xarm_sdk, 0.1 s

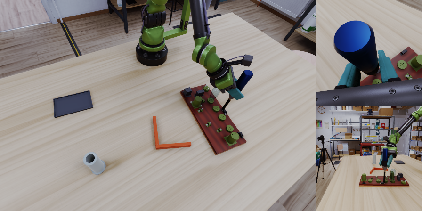R 465 92 145, 47 60 -64, 79 -61 0, 37. Camera 622 -380 588, -45 34 -83, 52 85 7
arm.set_servo_cartesian([464.7, 91.7, 144.8, 179.9, -50.0, 52.4])
arm.set_gripper_position(331)

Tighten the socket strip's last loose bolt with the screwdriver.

arm.set_servo_cartesian([464.7, 91.7, 139.8, 179.6, -49.9, 52.5])
arm.set_gripper_position(6)
